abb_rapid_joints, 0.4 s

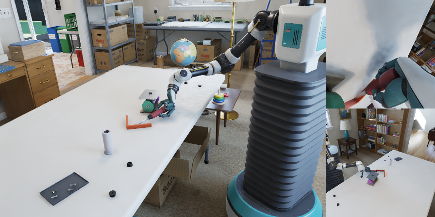R joints 9 38 82 76 -49 -160, 550 -428 45, 95 -10 -30, -10 81 -58, 23, tips 17 30 123, 24 68 125, 7 69 124, -10 43 56, -22 42 51. Torso joints 357. Base. Camera 1282 652 682, -52 -74 -43, -81 59 -4
MoveAbsJ [9.2,38.3,82.0,75.6,-49.5,-159.8], vmax, fine, tool0;
g_MoveTo 22.8;
Set_thumb [17.1,30.4,123.2];
Set_index [23.8,67.8,125.2];
Set_middle [6.9,68.7,124.0];
Set_ring [-10.2,43.1,56.2];
Set_little [-21.7,41.8,51.1];
Set_torso [356.6];
Set_base [0.0,0.0,0.0];

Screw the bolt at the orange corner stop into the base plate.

MoveAbsJ [10.9,38.0,80.9,74.8,-51.4,-159.8], vmax, fine, tool0;
g_MoveTo 7.9;
Set_thumb [16.1,47.3,117.6];
Set_index [22.7,61.2,123.9];
Set_middle [6.2,56.2,119.5];
Set_ring [-10.4,43.4,56.0];
Set_little [-21.1,40.9,51.4];
Set_base [0.2,0.0,0.0];
